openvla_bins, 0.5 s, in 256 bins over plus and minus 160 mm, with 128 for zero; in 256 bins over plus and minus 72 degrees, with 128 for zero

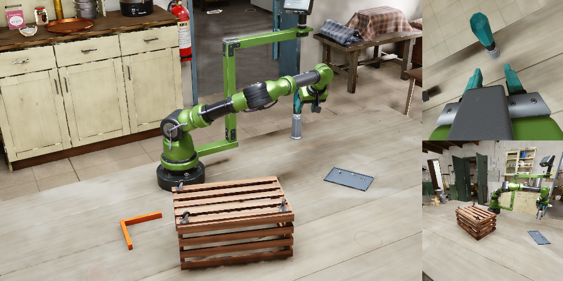R 354 -120 1990, -12 49 87, 98 -7 17, 50. Camera 981, -4 -89 -46

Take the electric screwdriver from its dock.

129 125 132 132 126 123 135
